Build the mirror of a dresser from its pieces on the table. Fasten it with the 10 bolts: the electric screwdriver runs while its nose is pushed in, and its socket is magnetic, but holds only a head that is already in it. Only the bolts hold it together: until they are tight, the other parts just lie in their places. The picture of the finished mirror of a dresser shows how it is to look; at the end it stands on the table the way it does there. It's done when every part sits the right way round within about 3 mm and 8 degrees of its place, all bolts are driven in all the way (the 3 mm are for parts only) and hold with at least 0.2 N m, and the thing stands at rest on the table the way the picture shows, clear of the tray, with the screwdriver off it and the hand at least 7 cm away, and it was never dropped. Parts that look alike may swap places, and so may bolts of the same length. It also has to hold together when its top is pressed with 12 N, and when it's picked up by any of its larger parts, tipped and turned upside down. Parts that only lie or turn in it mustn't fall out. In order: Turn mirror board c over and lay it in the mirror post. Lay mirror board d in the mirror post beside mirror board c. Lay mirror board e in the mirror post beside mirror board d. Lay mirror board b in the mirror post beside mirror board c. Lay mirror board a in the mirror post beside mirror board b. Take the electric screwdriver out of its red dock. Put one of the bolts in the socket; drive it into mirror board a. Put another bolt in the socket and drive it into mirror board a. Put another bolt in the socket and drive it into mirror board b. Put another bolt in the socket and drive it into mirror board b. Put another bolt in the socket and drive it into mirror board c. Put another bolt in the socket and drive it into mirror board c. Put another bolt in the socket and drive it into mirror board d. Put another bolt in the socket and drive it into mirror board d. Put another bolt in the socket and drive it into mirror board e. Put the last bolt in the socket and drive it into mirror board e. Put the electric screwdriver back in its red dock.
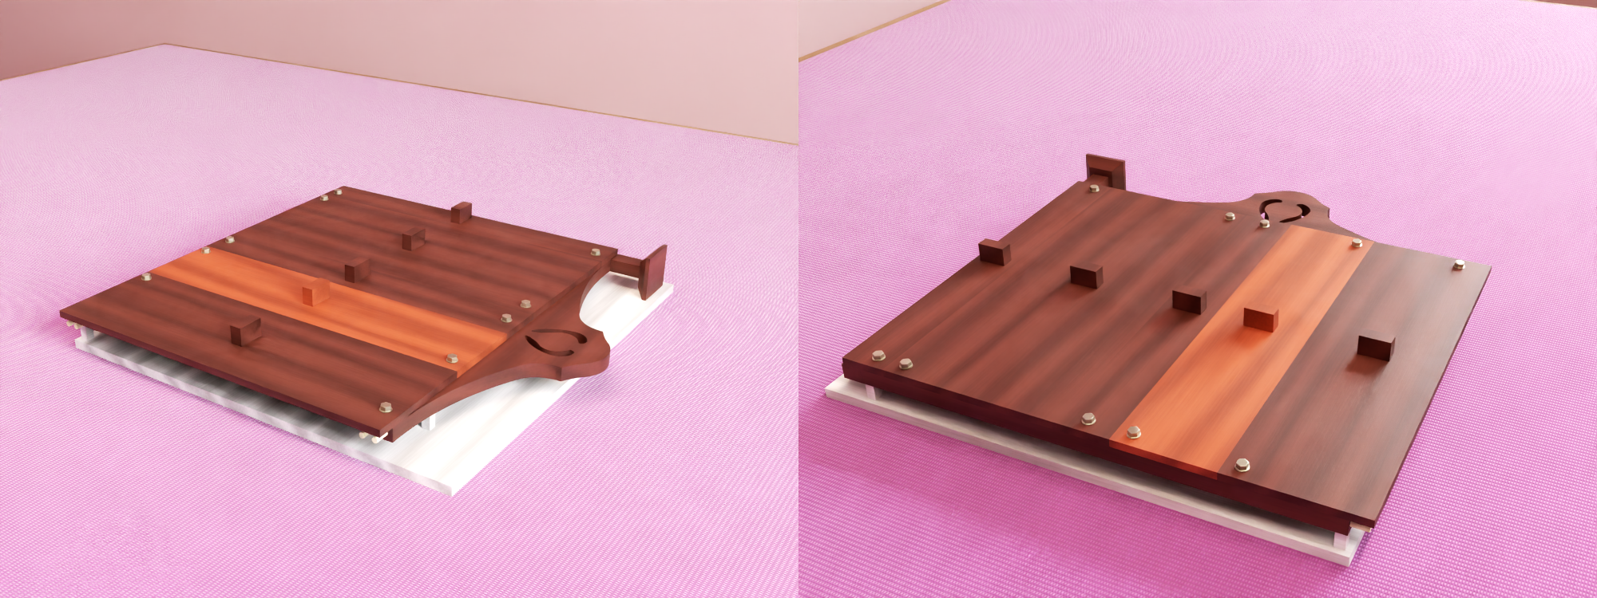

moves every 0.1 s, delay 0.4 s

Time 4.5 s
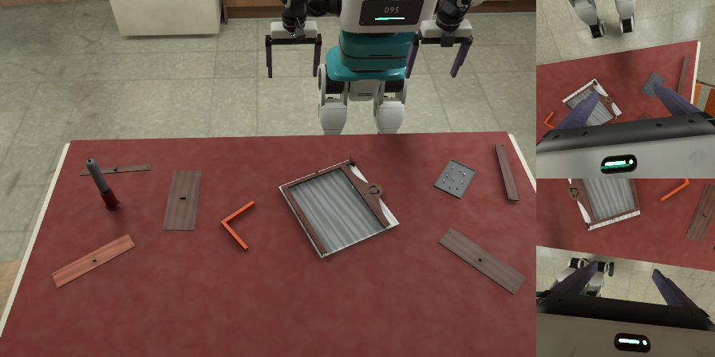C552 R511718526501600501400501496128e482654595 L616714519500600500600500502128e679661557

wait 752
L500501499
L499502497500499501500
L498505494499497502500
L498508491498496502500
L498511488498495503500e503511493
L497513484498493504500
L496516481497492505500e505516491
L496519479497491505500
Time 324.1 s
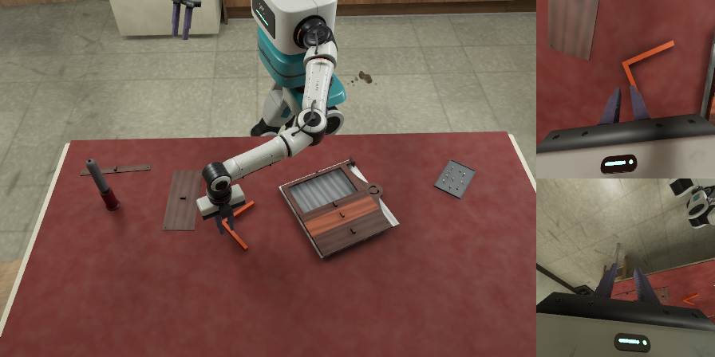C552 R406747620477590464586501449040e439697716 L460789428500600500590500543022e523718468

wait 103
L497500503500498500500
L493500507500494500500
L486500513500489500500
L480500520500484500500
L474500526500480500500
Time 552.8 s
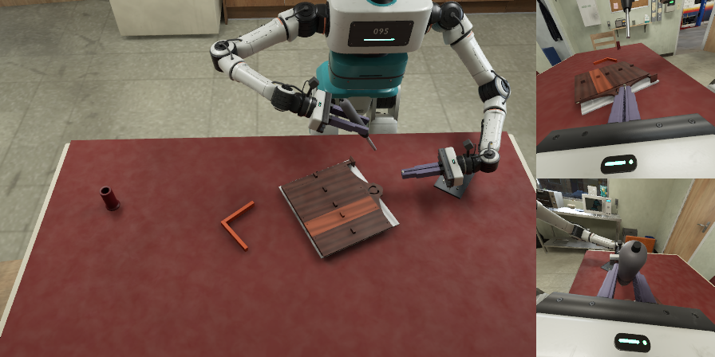C552 R570735485595527486486499401031e458722552 L603785478403524498499500600002e691757550

R525498496500496495500
R514498498500498497500
R506499500
hold
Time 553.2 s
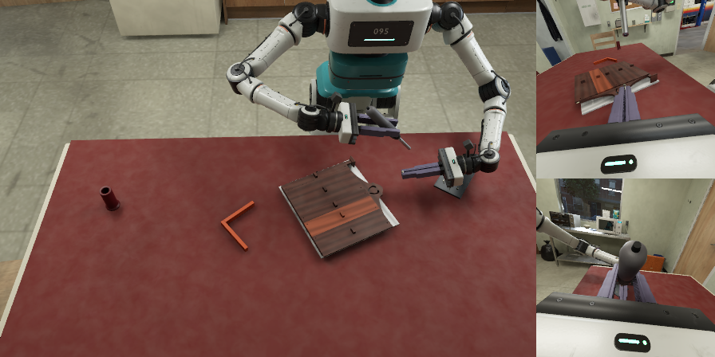C552 R589734482599512497497499400031e472733537 L603785478403524498499501600002e691757550

hold
hold
hold
hold
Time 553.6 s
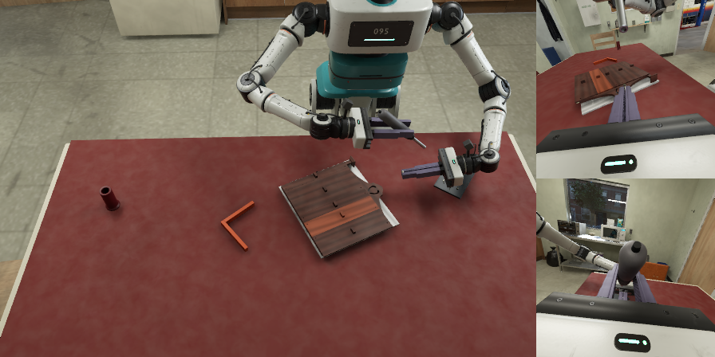C552 R598733481600505503503498400031e479736533 L603785478403524498499501600002e691757550

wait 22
R501501499500501501500
R504503498500502505500
R506507498500503510500
R506511498501505517500
R505515497501507522500
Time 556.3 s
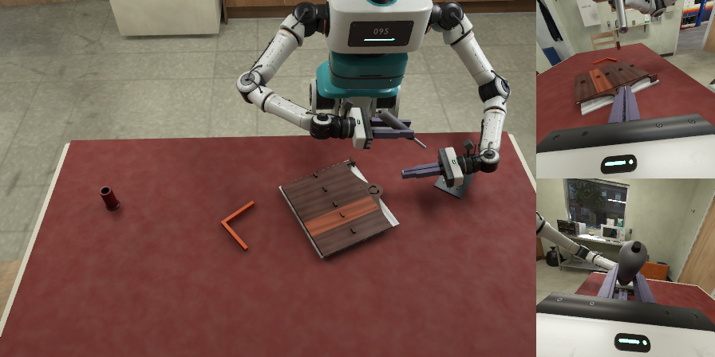C552 R598733481600505503503498400031e479736533 L603785478403524498499501600002e691757550

R503517496502508525500
R503518497503509527500
R502518497504509528500e526427490
R502516496505509526500
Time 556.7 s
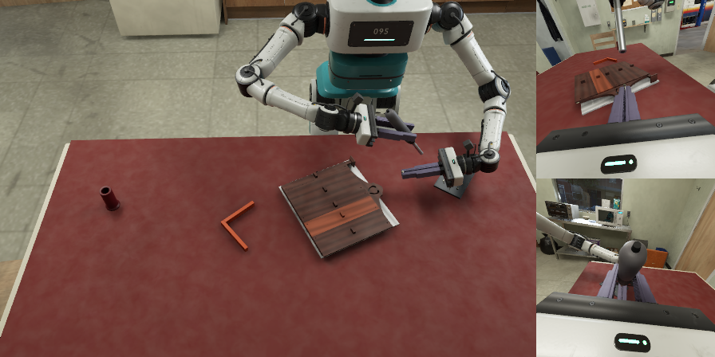C552 R601737480597525496497499400031e478727530 L603785478403524498499501600002e691757550

R504514495505508523500
R507510495503506517500
R511505496501503508500
R511501498500501502500
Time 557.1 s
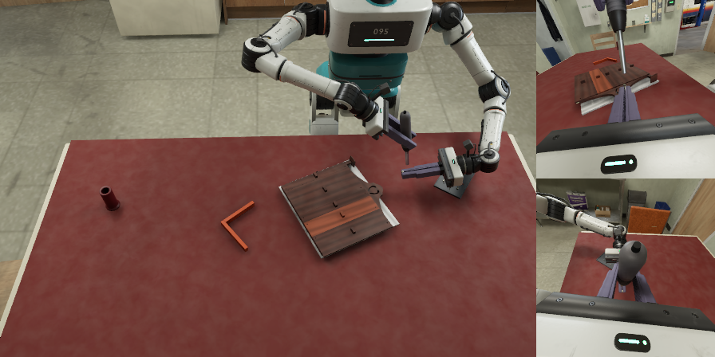C552 R603746479578562487484500401031e485699525 L603785479403524499499501600002e691758550

hold
hold
hold
R500499500
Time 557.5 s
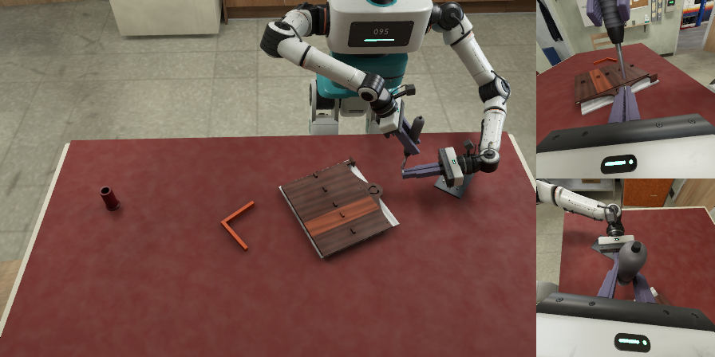C552 R607750477562577485477500403031e500684522 L604785478403524498499501600002e691758550

hold
hold
hold
hold
hold
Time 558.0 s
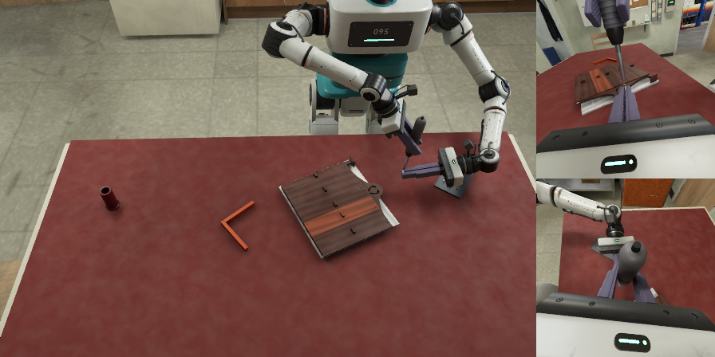C552 R607750476562577485477499403031e501684522 L603785478403524498499501600002e691758550

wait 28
R500500500
hold
R500501500
R500502500
R499503500
R499503500
R500502500
R500501500
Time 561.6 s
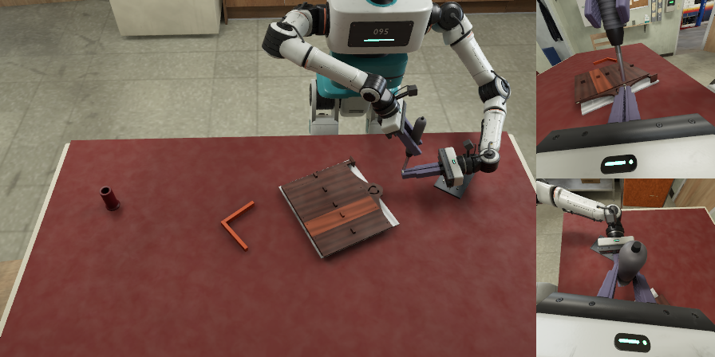C552 R608750476562577485477499403031e501684522 L603785478403524498499501600002e691758550

R500501500
hold
R500500500
hold
